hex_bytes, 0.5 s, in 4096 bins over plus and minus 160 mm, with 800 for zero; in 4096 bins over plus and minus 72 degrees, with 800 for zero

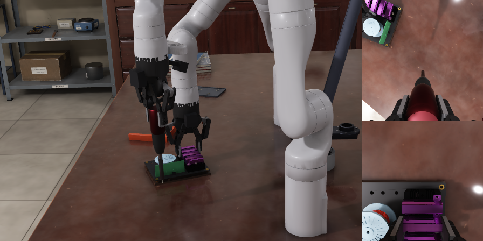R -25 704 1586, 0 100 0, 96 0 29, 49. L -90 497 1318, 0 100 1, 63 1 -77, 37. Camera 1524, -2 36 93, 100 7 0

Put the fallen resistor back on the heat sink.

8057F58018097FE8013F3800800800800800800FFF
